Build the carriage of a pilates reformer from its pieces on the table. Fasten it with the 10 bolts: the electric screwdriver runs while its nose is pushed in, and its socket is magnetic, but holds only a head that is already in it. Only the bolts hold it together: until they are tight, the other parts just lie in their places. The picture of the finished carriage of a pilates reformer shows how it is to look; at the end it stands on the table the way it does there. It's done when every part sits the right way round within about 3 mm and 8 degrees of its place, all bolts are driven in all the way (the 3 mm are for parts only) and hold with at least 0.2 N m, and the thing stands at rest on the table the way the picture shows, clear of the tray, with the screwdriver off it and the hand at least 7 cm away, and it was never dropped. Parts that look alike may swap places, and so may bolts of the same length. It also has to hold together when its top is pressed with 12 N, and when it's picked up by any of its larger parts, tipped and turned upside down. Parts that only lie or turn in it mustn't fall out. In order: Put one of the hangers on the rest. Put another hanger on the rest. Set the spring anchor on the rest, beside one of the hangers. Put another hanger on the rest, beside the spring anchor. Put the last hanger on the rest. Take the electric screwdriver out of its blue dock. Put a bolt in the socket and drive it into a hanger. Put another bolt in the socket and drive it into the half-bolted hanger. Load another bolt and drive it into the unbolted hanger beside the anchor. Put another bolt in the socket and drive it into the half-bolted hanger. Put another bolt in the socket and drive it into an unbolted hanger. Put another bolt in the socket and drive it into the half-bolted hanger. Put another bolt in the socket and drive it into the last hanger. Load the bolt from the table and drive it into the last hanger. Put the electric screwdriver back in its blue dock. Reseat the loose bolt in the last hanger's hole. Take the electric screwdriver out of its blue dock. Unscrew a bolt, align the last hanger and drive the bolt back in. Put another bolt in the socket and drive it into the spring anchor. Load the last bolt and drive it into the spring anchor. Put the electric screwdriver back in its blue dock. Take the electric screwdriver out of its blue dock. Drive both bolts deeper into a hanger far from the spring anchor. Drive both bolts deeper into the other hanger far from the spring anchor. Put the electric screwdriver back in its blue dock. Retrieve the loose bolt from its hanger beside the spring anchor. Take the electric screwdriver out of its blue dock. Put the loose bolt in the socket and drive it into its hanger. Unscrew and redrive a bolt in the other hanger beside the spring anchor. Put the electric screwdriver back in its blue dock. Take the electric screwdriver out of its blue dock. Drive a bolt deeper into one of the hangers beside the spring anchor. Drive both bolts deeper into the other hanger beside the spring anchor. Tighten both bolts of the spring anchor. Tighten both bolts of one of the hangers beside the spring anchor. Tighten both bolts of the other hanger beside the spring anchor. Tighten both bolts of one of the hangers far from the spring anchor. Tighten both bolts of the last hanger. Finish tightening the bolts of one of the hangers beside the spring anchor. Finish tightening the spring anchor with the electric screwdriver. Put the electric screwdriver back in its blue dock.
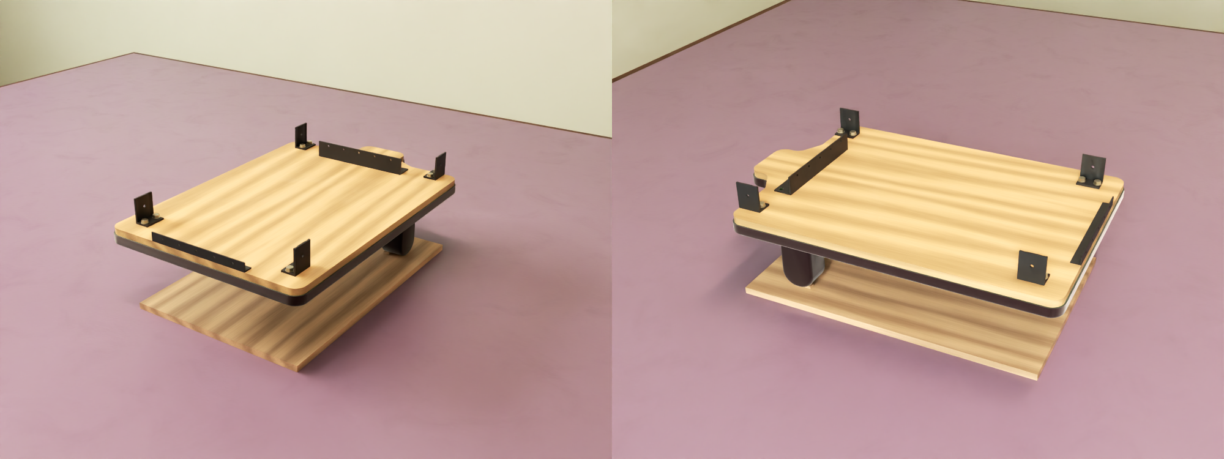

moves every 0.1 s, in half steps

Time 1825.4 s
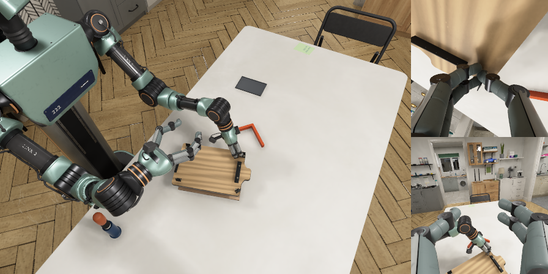C556 R482646353566500575575502434056t500463646i512536647m488536647e388694341 L523747394534590472492532594000t500505645i512495646m488495646e435709449

hold
hold
hold
hold
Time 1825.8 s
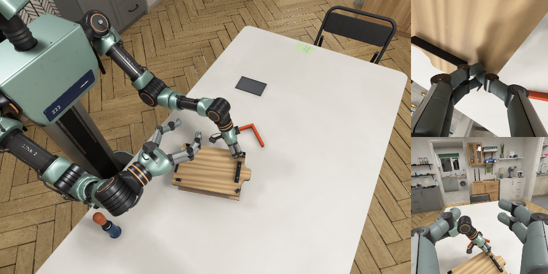C556 R482646353566500575575502434056t500463646i512536647m488536647e388694341 L523747394534590472492532594000t500504644i512496646m488496646e435708449

hold
hold
hold
hold
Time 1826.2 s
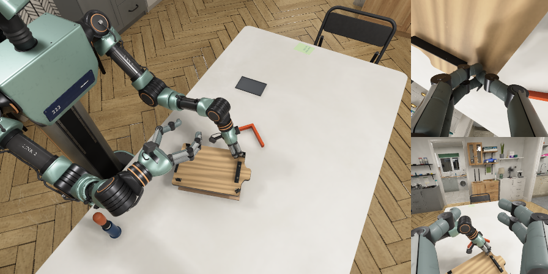C556 R482646353566500575575502434056t500463646i512536647m488536647e388694341 L523747394534590472492532594000t500504644i512496646m488497646e435709449

hold
hold
hold
hold
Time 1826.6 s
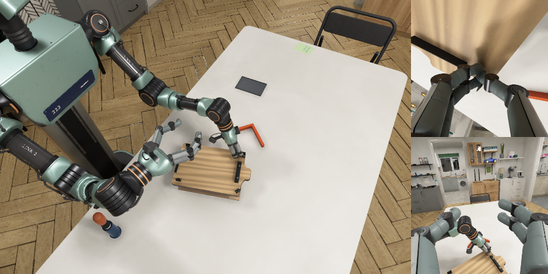C556 R482646353566500575575502434056t500463646i512536647m488536647e388694341 L523747394534590472492532594000t500504644i512497646m488497646e435709449

hold
hold
hold
hold
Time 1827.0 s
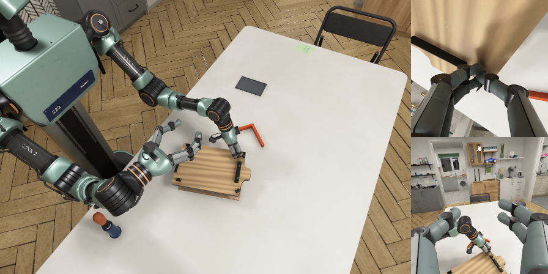C556 R482646353566500575575502434056t500463646i512536647m488536647e388694341 L523747394534590472492532594000t500504644i512497646m488497646e435709449

hold
hold
hold
hold
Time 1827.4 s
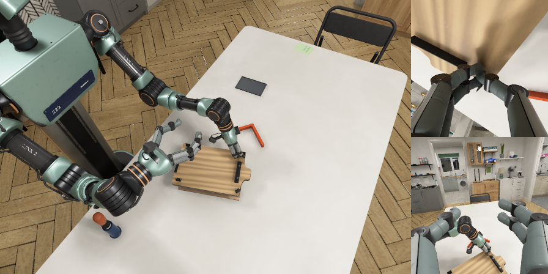C556 R482646353566500575575502434056t500463646i512536647m488536647e388694341 L523747394534590472492532594000t500504644i512497646m488497646e435709449

hold
hold
hold
hold
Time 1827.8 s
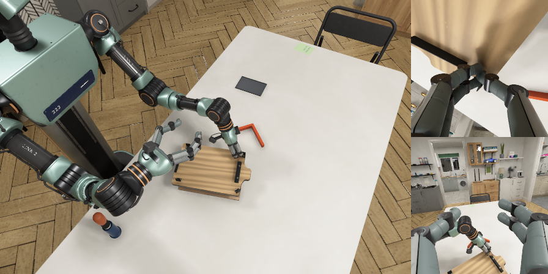C556 R482646353566500575575502434056t500463646i512536647m488536647e388694341 L523747394534590472492532594000t500504644i512497646m488497646e435709449

hold
hold
hold
hold
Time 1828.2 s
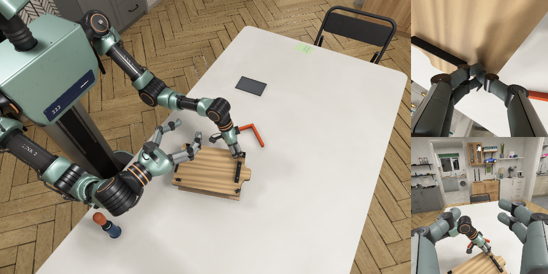C556 R482646353566500575575502434056t500463646i512536647m488536647e388694341 L523747394534590472492532594000t500504644i512497646m488497646e435709449

hold
hold
hold
hold
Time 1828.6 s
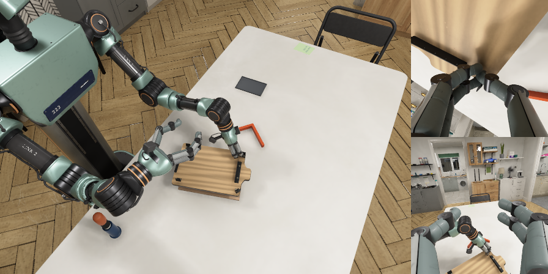C556 R482646353566500575575502434056t500463646i512536647m488536647e388694341 L523747394534590472492532594000t500504644i512497646m488497646e435709449

hold
hold
hold
hold
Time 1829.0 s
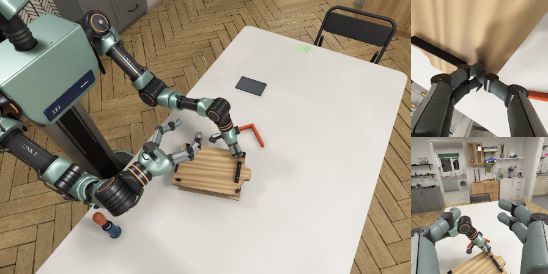C556 R482646353566500575575502434056t500463646i512536647m488536647e388694341 L523747394534590472492532594000t500504644i512497646m488497646e435709449

hold
hold
hold
hold
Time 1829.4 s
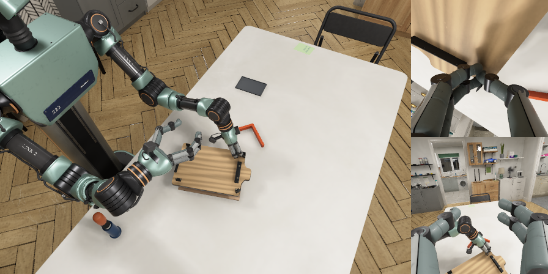C556 R482646353566500575575502434056t500463646i512536647m488536647e388694341 L523747394534590472492532594000t500504644i512497646m488497646e435709449

hold
hold
hold
hold
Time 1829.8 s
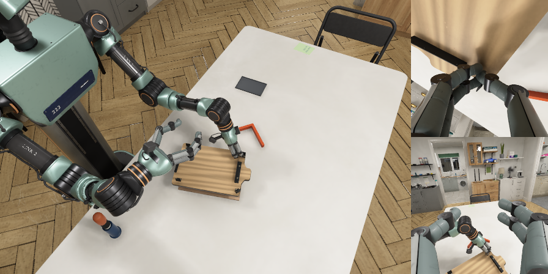C556 R482646353566500575575502434056t500463646i512536647m488536647e388694341 L523747394534590472492532594000t500504644i512497646m488497646e435709449

hold
hold
hold
hold
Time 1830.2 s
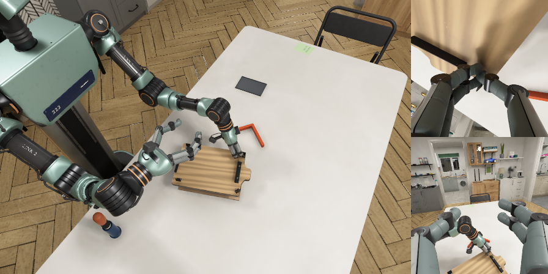C556 R482646353566500575575502434056t500463646i512536647m488536647e388694341 L523747394534590472492532594000t500504644i512497646m488497646e435709449

hold
hold
hold
hold
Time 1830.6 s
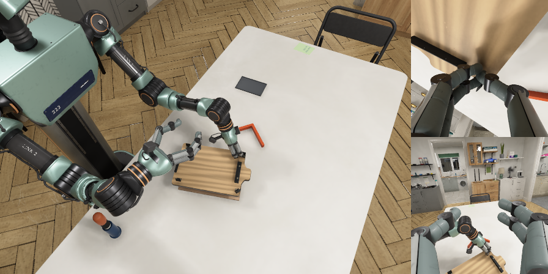C556 R482646353566500575575502434056t500463646i512536647m488536647e388694341 L523747394534590472492532594000t500504644i512497646m488497646e435709449

hold
hold
hold
hold
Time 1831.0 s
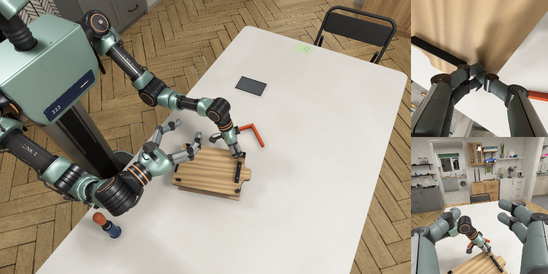C556 R482646353566500575575502434056t500463646i512536647m488536647e388694341 L523747394534590472492532594000t500504644i512496646m488497646e435709449

hold
hold
hold
Li500499500m500499500
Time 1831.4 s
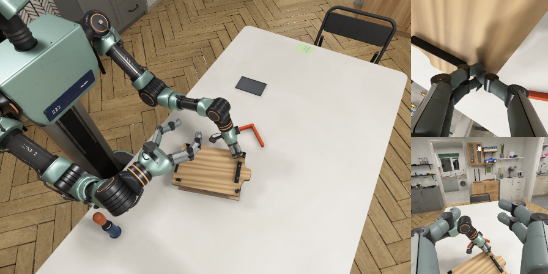C556 R482646354566500575575502434056t500463646i512536647m488536647e388694341 L523747394534590472492532594000t500504644i512496646m488497646e435709449

L498496501t500503501i500497501m500497501
L497494502t500507501i500494501m500494501
L497490502t500508501i500494501m500494501
L497486502
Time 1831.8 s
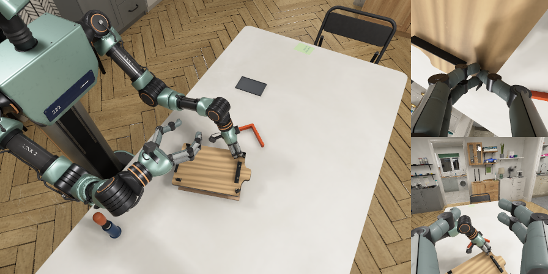C556 R482646353566500575575502434056t500463646i512536647m488536647e388694341 L522747394534590472492532594000t500509645i512492646m488492646e435709449

L496482501
L496482501
L497488500
L500492500
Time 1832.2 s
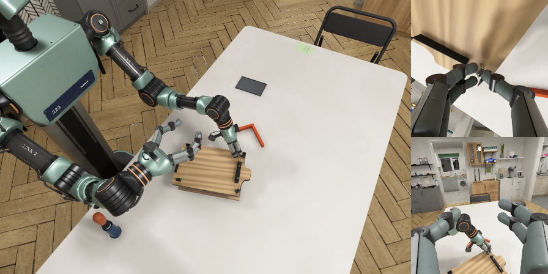C556 R482646353566500575575502434056t500463646i512536647m488536647e388694341 L522744394534590472492532594005t500512646i512490647m488490647e435708449

hold
hold
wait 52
L498494501
L497486500
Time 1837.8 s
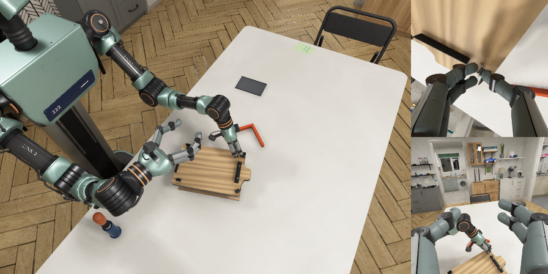C556 R482646353566500575575502434056t500463646i512536647m488536647e388694341 L522743394534590472492532594005t500512646i512490647m488490647e435708449

L497474500
L497466500
L498464501
L497470502
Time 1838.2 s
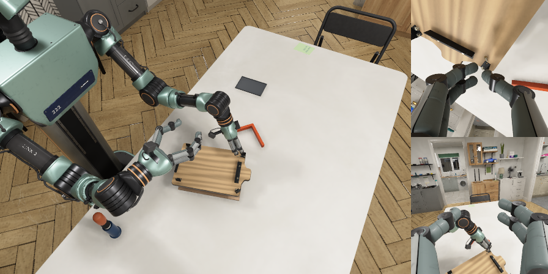C556 R482646353566500575575502434056t500463646i512536647m488536647e388694341 L522738394534590472492532594005t500512646i512490647m488490647e436707448

L497480502
L498490501
hold
hold
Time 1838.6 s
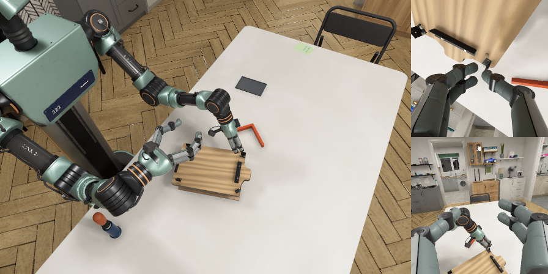C556 R482646353566500575575502434056t500463646i512536647m488536647e388694341 L522736394534590472492532594005t500512646i512490647m488490647e437707448

hold
hold
B500498500
B501491500
B502484500
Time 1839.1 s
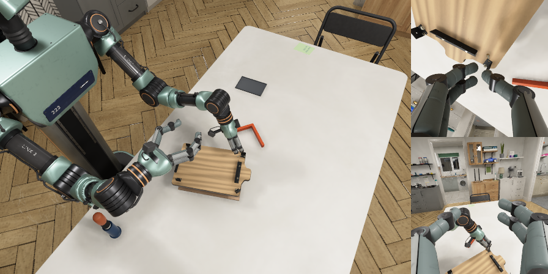C556 R481646353566501575575502434056t500463646i512536647m488536647e387694340 L522736393534590472492532594005t500512646i512490647m488490647e436707447

B502485500
B501492497
B500499488
B500501475
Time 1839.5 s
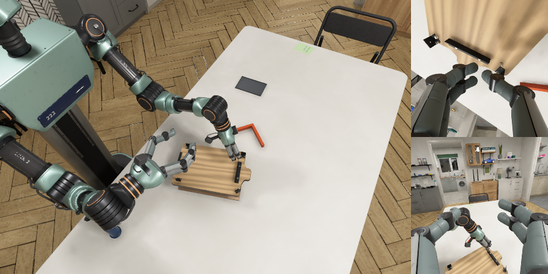C556 R478646345568500573573502432056t500463646i512536647m488536647e384694335 L519735385534590472494532595005t500512646i512490647m488490647e435707442

L502498509500500500500 B500501460
L497498500 B500500446
B500500436
B500500429
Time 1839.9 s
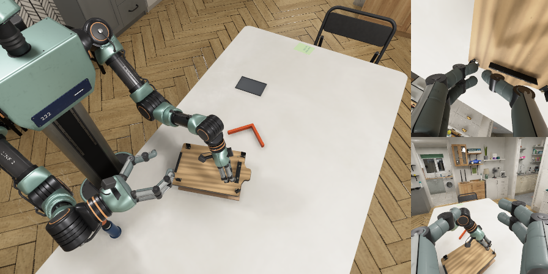C556 R463646325579500562562502421056t500463646i512536647m488536647e371694331 L510736358529590467510532594005t500512646i512490647m488490647e436707429

B500500424
L499496506 B500500423
B500500423
B500500427
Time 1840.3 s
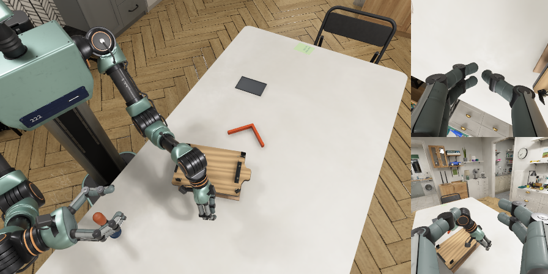C556 R438646302590500543543502410056t500463646i512536647m488536647e350694327 L492735324521590462530532590005t500512646i512490647m488490647e434707409

B500500435
B500500445
B500500458
B500500473
